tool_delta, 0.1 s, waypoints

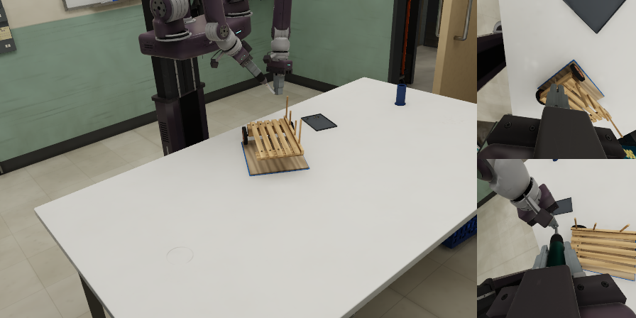R 17 496 1628, 51 76 41, 41 20 -89, 31. L 109 615 1704, -9 98 -16, 68 -6 -73, 2. Base. Camera 794, -4 47 88, 100 8 0

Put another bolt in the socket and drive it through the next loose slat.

R501500501499499500490 L501500500501500501502 B500499499
